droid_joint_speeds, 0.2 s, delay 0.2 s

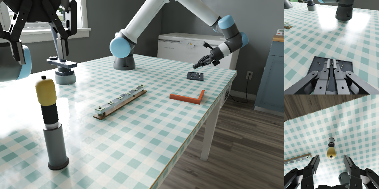R joints -14 -8 108 100 90 1, 508 -393 276, -1 0 -100, -26 -97 0, 63. L joints -30 38 85 68 91 -3, 516 536 67, -72 -39 -58, -46 89 -2, 6. Camera 843 -585 342, -49 78 -39, 84 54 3

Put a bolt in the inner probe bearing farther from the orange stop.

[0.00, 0.00, 0.00, 0.00, 0.00, 0.00, 0.27, 0.37, -0.31, 0.38, 0.32, -0.09, -0.90, 1.00]
